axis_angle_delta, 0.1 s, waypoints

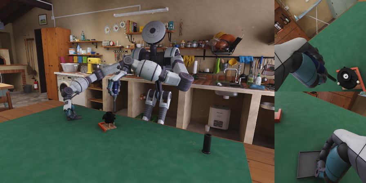R 787 -434 3, -17 31 -93, 89 45 -1, 2, tips 24 42 133, 27 74 135, 8 55 93. L 753 -17 274, 4 0 -100, -99 15 -4, 26, tips 22 -34 153, 34 -79 154, 9 -81 154. Base. Camera 1669 665 531, -86 -46 -21, -48 88 2

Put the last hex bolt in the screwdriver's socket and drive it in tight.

right position: -0.1 0.0 -0.2; rotation: -0.39 -0.33 0.86 0.8; gripper: 0.2; thumb: 0.0 0.0 0.0; index: 0.0 0.0 0.0; middle: 0.0 -0.1 0.0
left position: -0.1 0.0 0.1; gripper: 1.1; thumb: 0.2 -2.8 -0.9; index: -0.2 1.1 -0.3; middle: -0.1 1.4 -0.6
base: 0.1 0.0 0.0
